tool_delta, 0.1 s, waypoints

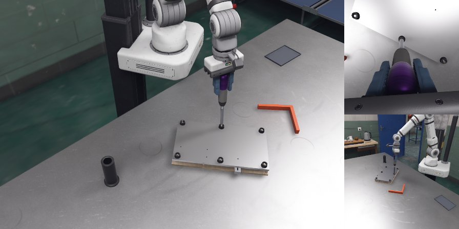R 165 688 809, 8 100 -6, -91 5 -41, 34. Base. Camera 1651, 0 71 71, 100 0 0

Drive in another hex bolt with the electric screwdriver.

R499499499499499500466 B500500500
